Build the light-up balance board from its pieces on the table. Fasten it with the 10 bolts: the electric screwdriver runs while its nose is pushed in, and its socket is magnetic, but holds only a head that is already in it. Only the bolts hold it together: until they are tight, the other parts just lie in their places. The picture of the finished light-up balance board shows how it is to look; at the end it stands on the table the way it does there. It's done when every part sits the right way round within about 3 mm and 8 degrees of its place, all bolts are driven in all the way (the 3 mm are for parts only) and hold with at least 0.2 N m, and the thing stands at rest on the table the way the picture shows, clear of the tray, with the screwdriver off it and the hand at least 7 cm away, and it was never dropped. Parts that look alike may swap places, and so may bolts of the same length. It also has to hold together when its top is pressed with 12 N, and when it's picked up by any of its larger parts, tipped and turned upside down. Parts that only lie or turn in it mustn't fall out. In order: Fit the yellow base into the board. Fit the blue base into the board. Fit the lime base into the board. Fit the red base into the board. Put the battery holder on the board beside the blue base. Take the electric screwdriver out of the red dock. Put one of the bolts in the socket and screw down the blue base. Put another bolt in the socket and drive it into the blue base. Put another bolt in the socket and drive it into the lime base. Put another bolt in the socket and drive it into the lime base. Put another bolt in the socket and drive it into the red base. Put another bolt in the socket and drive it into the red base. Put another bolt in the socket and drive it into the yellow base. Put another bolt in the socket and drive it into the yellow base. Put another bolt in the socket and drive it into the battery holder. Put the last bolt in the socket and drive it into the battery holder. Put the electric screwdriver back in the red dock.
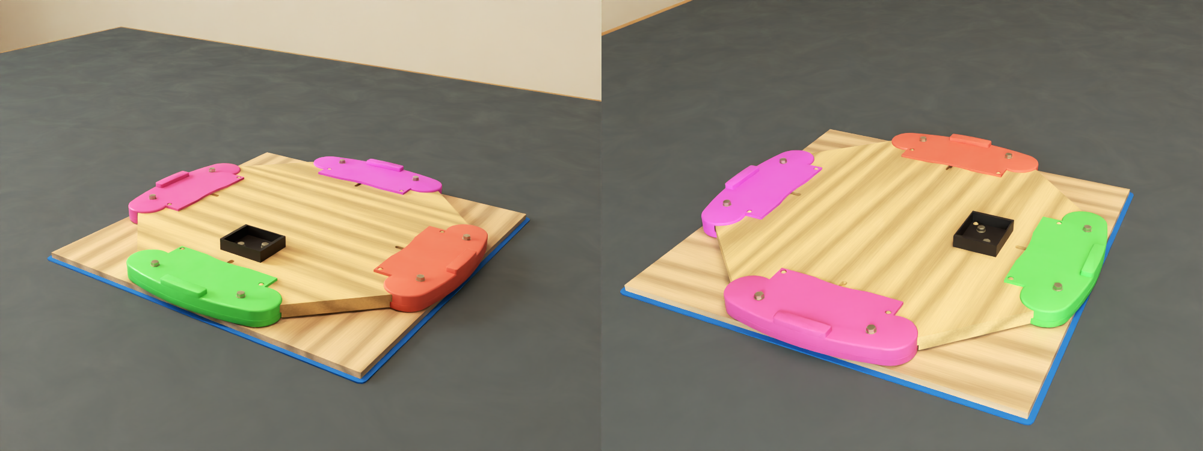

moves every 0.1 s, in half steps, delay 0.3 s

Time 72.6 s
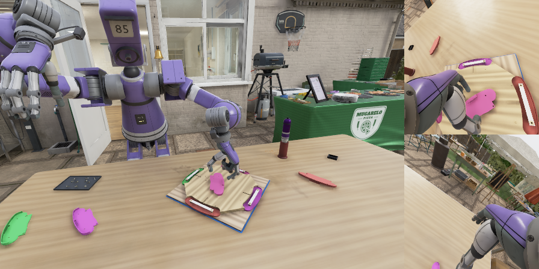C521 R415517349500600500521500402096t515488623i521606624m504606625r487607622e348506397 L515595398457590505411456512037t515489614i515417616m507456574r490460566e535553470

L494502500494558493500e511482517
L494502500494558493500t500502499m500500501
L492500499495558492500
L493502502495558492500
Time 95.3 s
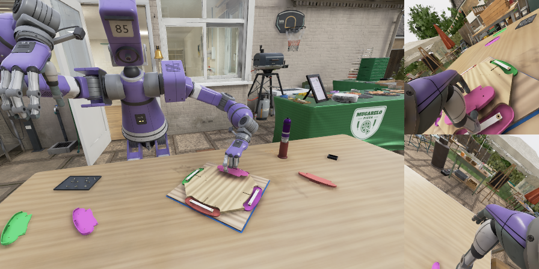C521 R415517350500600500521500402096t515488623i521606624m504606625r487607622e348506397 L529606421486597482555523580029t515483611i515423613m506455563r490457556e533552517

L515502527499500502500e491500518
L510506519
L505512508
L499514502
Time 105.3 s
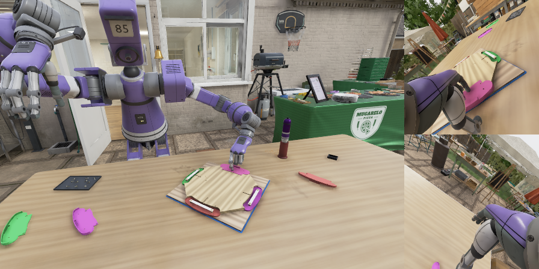C521 R415517350500600500521500402096t515488623i521606624m504606625r487607622e348505397 L537608432496600492557509582041t515492618i515414619m506457574r490460566e530554521

hold
Li501501500
hold
hold
hold
hold
hold
hold
hold
hold
Li501502500
hold
hold
Li500502501
hold
hold
hold
hold
hold
hold
hold
hold
hold
hold
hold
hold
hold
hold
hold
hold
hold
hold
hold
hold
hold
hold
Li501502500
hold
hold
Li500502500
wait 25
Li501501501
hold
hold
hold
hold
hold
hold
hold
Li500502500
hold
hold
hold
hold
hold
hold
hold
hold
hold
hold
hold
hold
hold
hold
hold
hold
hold
hold
hold
Li501501500
hold
hold
Li500501500
hold
hold
hold
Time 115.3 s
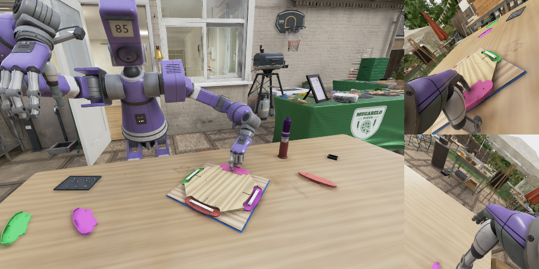C521 R415517350500600500521500402096t515488623i521606624m504606625r487607622e348505397 L537608432496600493557509582041t515492618i515414619m506457574r490460566e530554521

hold
hold
hold
hold
hold
Li501502501
hold
hold
hold
Li500502500
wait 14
Ri499500500m500495500r500499500
Ri497500500m500471496r500482501
Ri495500500m501446477r501452490
Ri495500500m502447460r502437461
Rm502468455r502455449
hold
Rm500499489r501498480
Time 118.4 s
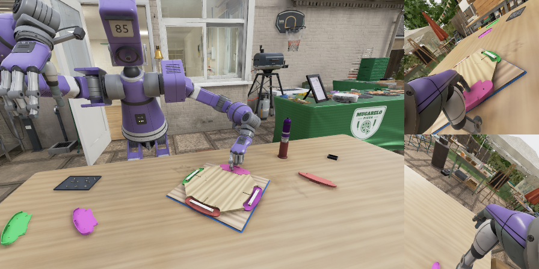C521 R415517350500600500521500402081t515488623i517605624m505564613r488572618e348505397 L537608432496600493557509582041t515492618i515414619m506457574r490460566e530554521

Rm500499496r500500492
Rr500500495
hold
hold
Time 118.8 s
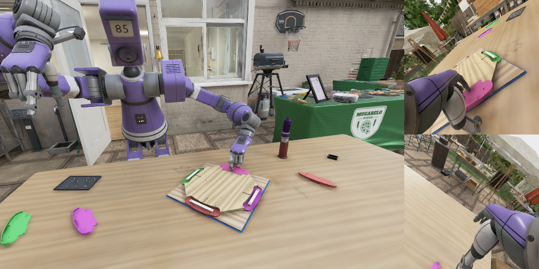C521 R415517350500600499521500402072t515488623i515605624m506544576r490540570e348505397 L537608432496600493557509582041t515492618i515414619m506457574r490460566e530554521

hold
hold
hold
hold
hold
hold
hold
hold
Li501501501
hold
hold
hold
hold
hold
Li500501500
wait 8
Li500502500
hold
hold
hold
R506504502501500496500
R511508504505498491500
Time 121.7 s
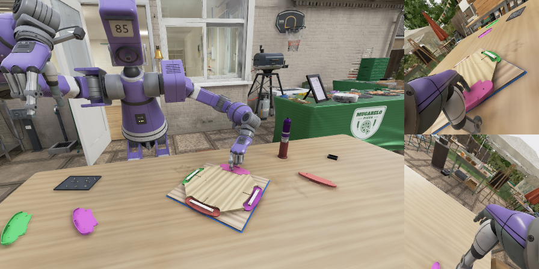C521 R415517350500600500521500402072t515488623i515605624m506543574r490540566e348505397 L537608432496600493557509582041t515492618i515414619m506457574r490460566e530554521

R520514510510498485500e494510500
R527518514515498476500
R535520520520498469500e489516502
R541522526527500463500e487520501 Le501506503
R549516533532500454500e483520504
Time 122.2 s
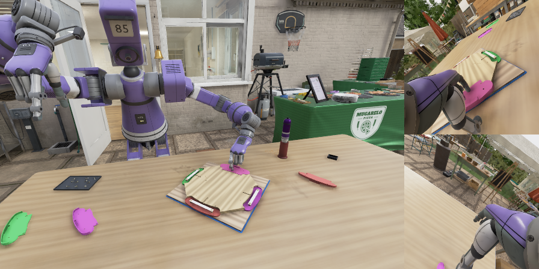C521 R417519351505600503522502402072t515488623i515605624m506543574r490540566e348507397 L537608432496600493557509582041t515492618i515414619m506457574r490460566e530554521

R552516539541502449500e482532502 Li500501500e503512503
R553494541545506442500e479526505 Li501501501
R550496544557510440500e479538505
R548470544563514434500e476534508 Li500500501
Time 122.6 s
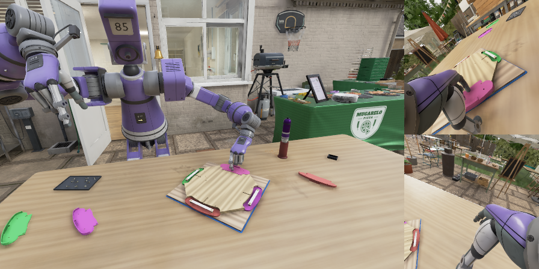C521 R427523357530593521524514404072t515488623i515605624m506543574r490540566e345511397 L537608432495600492557509582041t515492618i515414618m506457574r490460566e529554521

R540458536573516431500e472536511
R527448525584520429500e472542513
R514430509591524427500e470540517
R498426489602526427500e470542518
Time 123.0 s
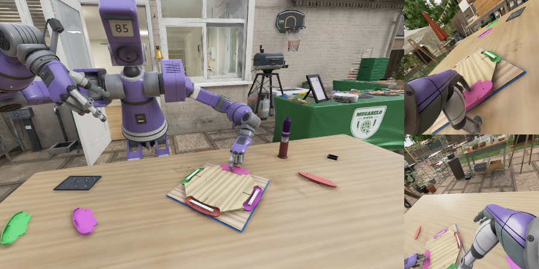C521 R440518368570552550530542414072t515488623i515605624m506543574r490540566e339519399 L537608432496600492557509582041t515492618i515414619m506457574r490460566e530555521

R479426464610526428500e469542520
R458430441617526428500
R439436424618526429500e467538526
R421440415617524427500
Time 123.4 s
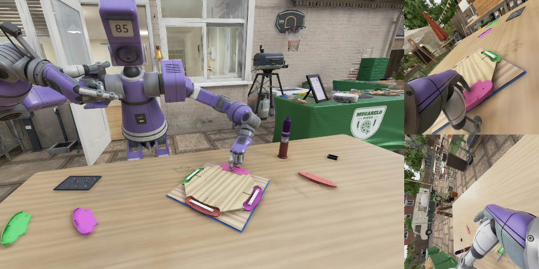C521 R443503370586486549544568441072t515488623i515605624m506543574r490540566e335525401 L537608432496600492557509582041t515492618i515414619m506457574r490460566e529555521

R409438419611518426500e469522527
R401436429607512425500
R401438446598506426500
R408452461592500430500
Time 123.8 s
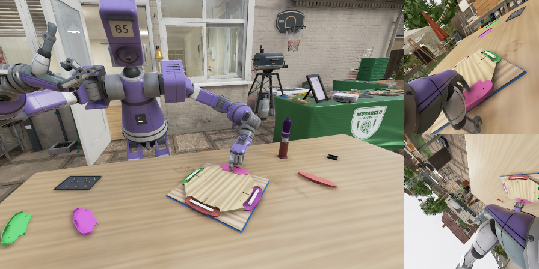C521 R428485351561422486578563495072t515488623i515605624m506543574r490540566e327534407 L537608432496600492557509582041t515492618i515413619m506457574r490460566e530555521

R417468471589496435500
R428488481587492439500e480506520
R441508491588488443500
R458532499587484451500e482510519
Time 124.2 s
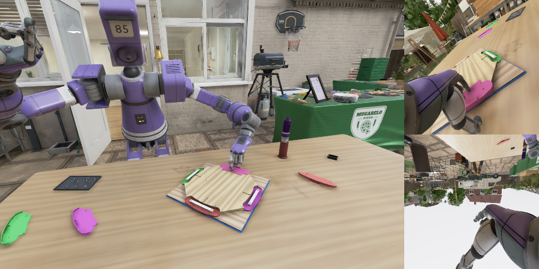C521 R407474338522432430597510520072t515488623i515605624m506543574r490540566e321535412 L537608432496600492557509582041t515492618i515414619m506457574r490460566e529555521

R470554506589486456500
R478590507595488463500e481510523
R480624507604492468500
R476664506610500475500
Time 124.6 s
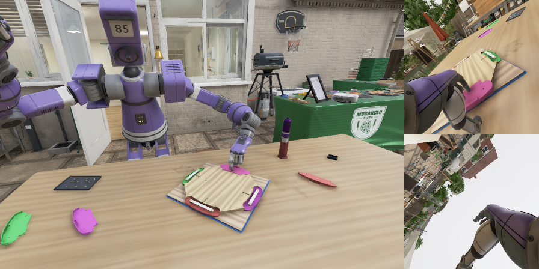C521 R395479336512482402590460518072t515488623i515605624m506543574r490540566e317536416 L537608432496600492557509582041t515492618i515413619m506457574r490460566e530555521

R469688508610510481500
R459706512607520487500 Li501502500
R448704523600528495500
R442696534592532500500
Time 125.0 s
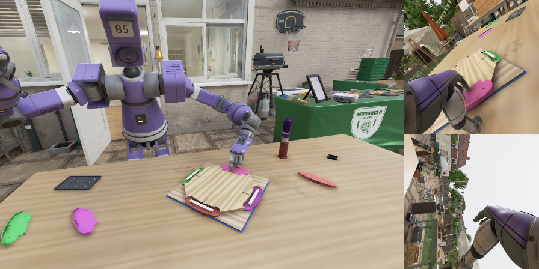C521 R390510338517550415579441481072t515488623i515605624m506543574r490540566e312537423 L537608432496600493557508582042t515492618i515413619m506457574r490460566e530555521

R444666541578532504500
R445640545566532506500 Li500501501
R452610544554526505500
R463578535538520506500
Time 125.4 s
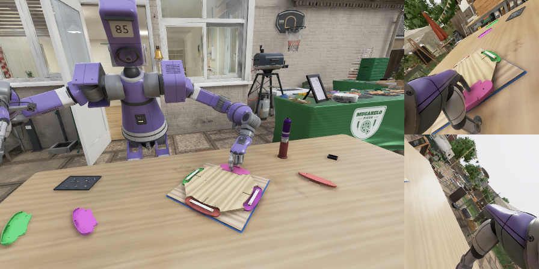C521 R379553345507593463568468434072t515488623i515605624m506543574r490540566e308539428 L537608432496600493557508582041t515492618i515414618m506457574r490460566e530555521

R476552525526514505500
R489524513512508502500
R496510505
R500502500
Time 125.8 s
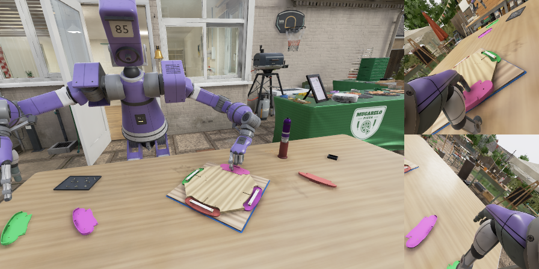C521 R370574355500600496555497416072t515488623i515605624m506543574r490540566e307540431 L537608432496600492557509582041t515492618i515414619m506457574r490460566e530555521

hold
hold
hold
hold
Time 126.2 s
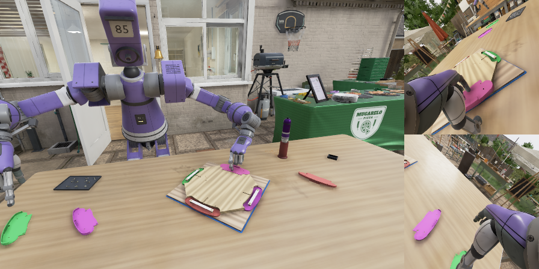C521 R369576356500600500553500415072t515488623i515605624m506543574r490540566e307540431 L537608432496600492557509582041t515492618i515414619m506457574r490460566e530555521

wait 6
R498502499502496501500t500505502i500489502 L500500500
R494506500502488501500t500510501i500484500 L500494500
R489514502500478500500t500511501i500484497 L500484500
R482522504500464500500t500511500i500488490 L500470500
R480526503500456500500t500510496i501488484 L499460502i500499500
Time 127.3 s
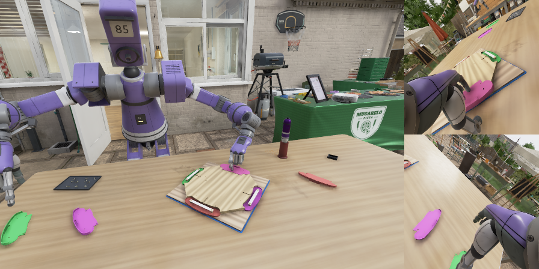C521 R368576356499600500556501417062t515493624i515595625m506543574r490540566e307540431 L537608432496600493557508582041t515492618i515414619m506457574r490460566e530555521

R476530502500452500500t500511489i501489487 L497454501
R475530504499450502500t500512483i501490492 L493452495499498502500e505484504
R475530504499448502500t500509486i501491498 L487454484497492501500
R477532504500448500500t501511492i501489500 L475456476495486502500
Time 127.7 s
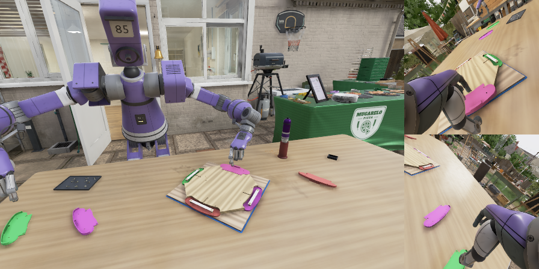C521 R364582356499600500577501436038t516507621i516577610m506543574r490540566e306540432 L537600432496600493557508582041t515492618i515414619m506457574r490460566e530553522

R477534504500448500500t501511497i501489500 L461460466492478504500
R475534504499446502500t502511499i501495500 L452458458490474505500
R473532503499444502500t501509500i501495500 L447462452490472505500
R473532503501442503500t501506500 L445464452489470507500
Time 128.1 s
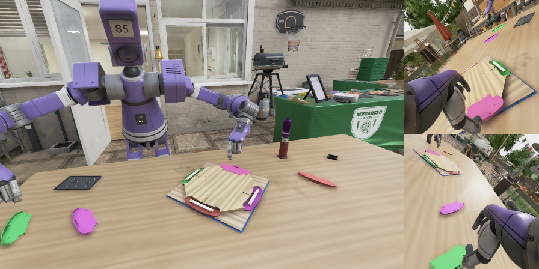C521 R359588357499600500595501469018t516521607i517565608m506543574r490540566e309544430 L532591427495599489549511587041t515492618i515414619m506457574r490460566e530551523

R473532503501442503500t500505500i500499500 L445468452489470507500
R475534504499442502500t499498499i500496499r500500499 L445470454490472505500
R475532504499446502500t500501498i501494497m500500497r500500497 L451474460490474505500
R478526502499456502500t501505496i502491495 L460478470492480505500
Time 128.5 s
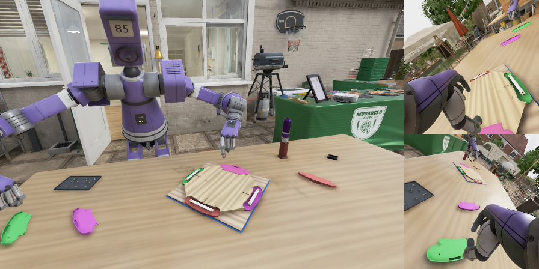C521 R354595358499600500600501509007t518530607i518561608m506543574r490540566e316548423 L521584417495598482529519594041t515492618i515414619m506457574r490460566e531551521

R485518501499468502500t501507497m500500497r500500497 L472484477494486504500
R491510501499480502500i500497498m500500497r500500497 L484490485496490500500
R498504499t499499503i498507504m500500502r500500503 L494496493e503496497
Rm500500502
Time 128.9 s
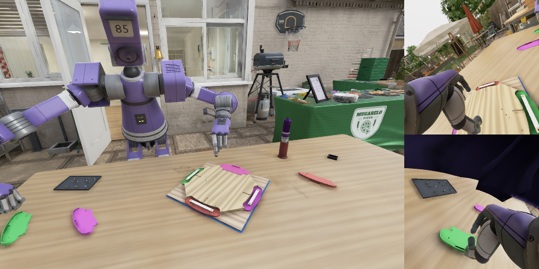C521 R349600358499600499592502540000t518534604i520553604m506543571r490540563e322549417 L513579410496597476515524596041t515492618i515414619m506457574r490460566e534551516

Rm500499503
Rt500499501m500500502
Ri500501500
hold
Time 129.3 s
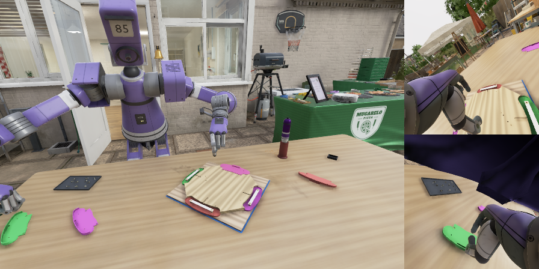C521 R349601358498600499590502543002t517534606i518560608m506543572r490540566e323549416 L512578409496597475512525596041t515492618i515414619m506457574r490460566e534550516

Rm500501501
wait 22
R498504499
R496510500
R492520499
R485530499
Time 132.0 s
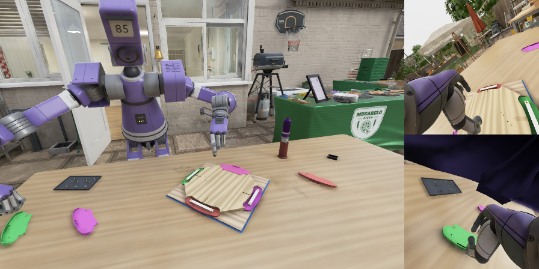C521 R349601358498600499590502543004t517533607i518561608m506544574r490540566e323549416 L512578409496597475512525596041t515492618i515414619m506457574r490460566e534550516

R485538499
R487538500
R492532499499498502500
R496524499
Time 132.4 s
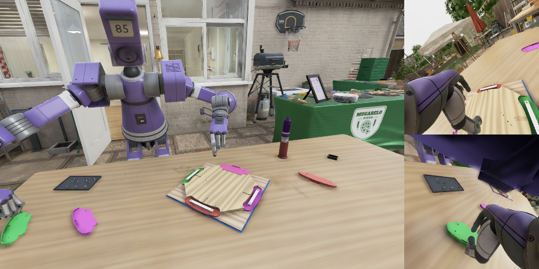C521 R347606358498600499590502543004t517533607i518561608m506544574r490540566e324550416 L512578409496597475512525596041t515492618i515414619m506457574r490460566e534550516

R500516500
R500508500
hold
hold
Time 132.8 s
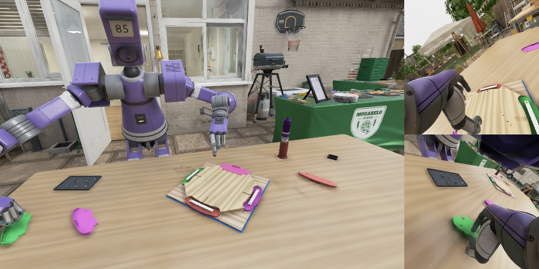C521 R345612358498600499590503544004t517533607i518561608m506544574r490540566e326552415 L512578409496597475512525596041t515492618i515414619m506457574r490460566e534550516

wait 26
R500502500
R500508500501502498500
R500512500
R498512499
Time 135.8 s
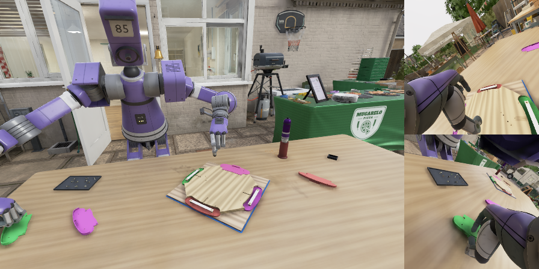C521 R345612358498600498590503544004t517533607i518561608m506544574r490540566e326552415 L512578409496597475512525596041t515492618i515414619m506457574r490460566e534550516

R498510499
R498510499
hold
Ri499501503
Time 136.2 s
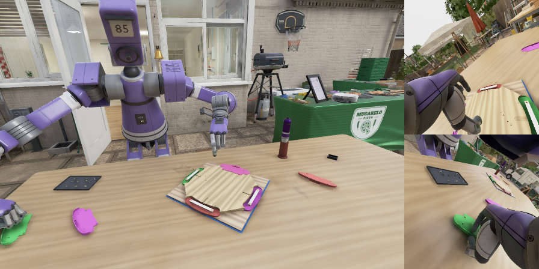C521 R345614358499600499590502543004t517533607i518560607m506544574r490540566e327553415 L512578409496597475512525596041t515492618i515414619m506457574r490460566e534550516

R498508499501500503500
hold
hold
Ri499502503e503512503
hold
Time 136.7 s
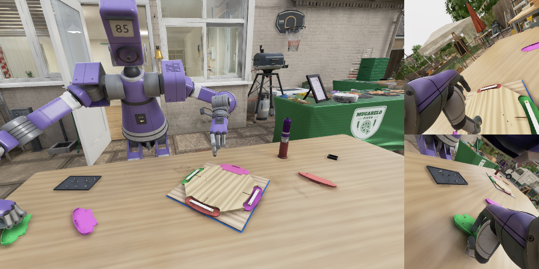C521 R345614358498600499590502543003t517533607i518560606m506544574r490540566e328553414 L512578409496597475512525596041t515492618i515414619m506457574r490460566e534550516

Ri499502504
hold
Ri499503504
Rt500501500i499501503
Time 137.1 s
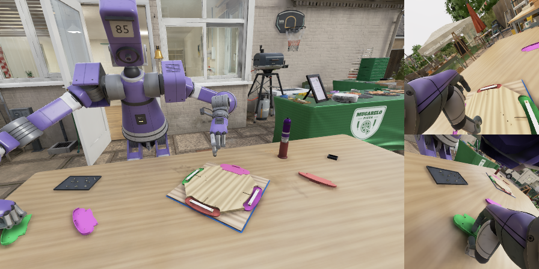C521 R345614358498600499590502543003t517533607i518560607m506544574r490540566e328554414 L512578409496597475512526596041t515492618i515414619m506457574r490460566e534551516

Rt500505500i500496502
Ri500496501
Ri500496501
Rt500497500i500496501
hold
Ri500497501
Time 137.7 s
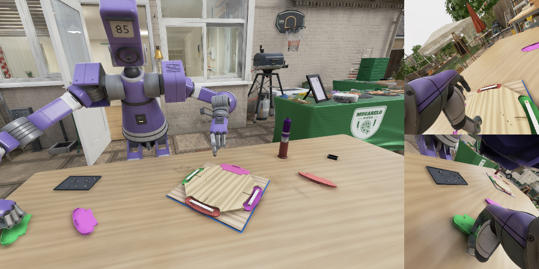C521 R346614358498600499590502543000t517537607i519556607m506544574r490540566e328554414 L512578409496597475512526596041t515492618i515414619m506457574r490460566e534550516

Ri500497501
Rt501506497i501498499m500500499r500500499
Rt502513494i502492496m500500497r500500497
Rt502518490i502488492
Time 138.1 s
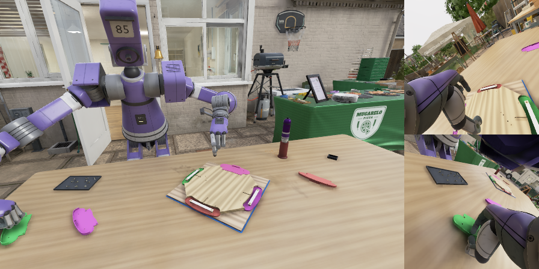C521 R346614358498600499590502543000t517534607i519553606m506544574r490540566e328554414 L512578409496597475512525596041t515492618i515414619m506457574r490460566e534550516

Ri502488493m500500497r500500497
Rt502515491i502487493m500500497r500500497
Rm500500497
R497508501m500500497r500500497
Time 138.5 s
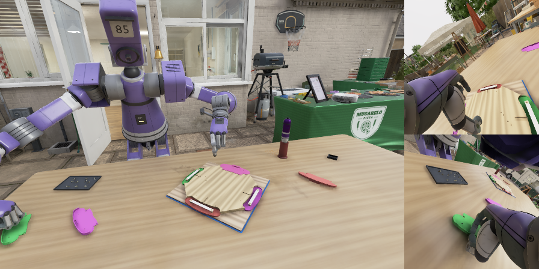C521 R346614358498600499590502543000t518538605i520552605m506544572r490541563e328554414 L512578409496597475512525596041t515492618i515414619m506457574r490460566e534550516

Ri503487492m500500497r500501497
R497508501m500500497
Rm500500497r500501497
Rm500500497r500501498
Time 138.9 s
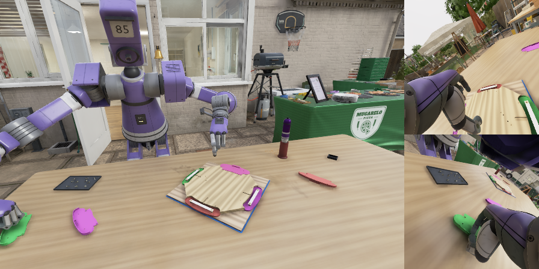C521 R345614358498600499590502543000t517538606i519552606m506544568r490541559e328554414 L512578409496597475512525596041t515492618i515414619m506457574r490460566e534550516

Rr500501498
Rm500501498r500501499
Rt502516490
hold
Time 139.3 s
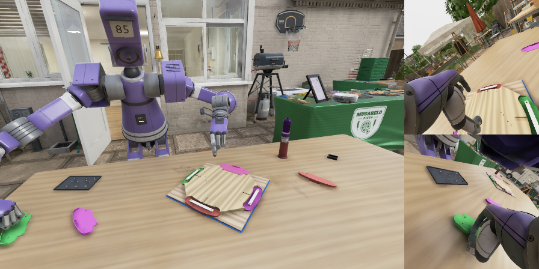C521 R345614358498600499590502543000t517538606i519552606m507544563r490543556e328554415 L512578409496597475512525596041t515492618i515414619m506457574r490460566e534550516

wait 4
R497504501
R497498501
R498482499
R498462499i503486491
R500450500498502499500
R501448503500504500500
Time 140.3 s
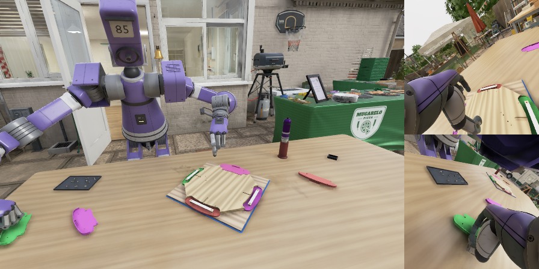C521 R345614358498600500590502543000t517538606i519552606m507545563r490543556e327554415 L512578409496597475512525596041t515492618i515414619m506457574r490460566e534551516

R505452504500514500500
R507460505501528498500i503487490
R509470510501538498500
R508478512501544498500
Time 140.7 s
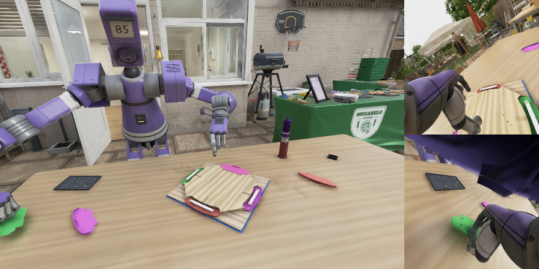C521 R345604358498600499591503541000t517538606i519551607m507545563r490543556e323551417 L512578409496597475512525596041t515492618i515414619m506457574r490460566e534550516

R510478512500550500500
R511478511500552500500
R511478511501552498500
R511480511499552497500
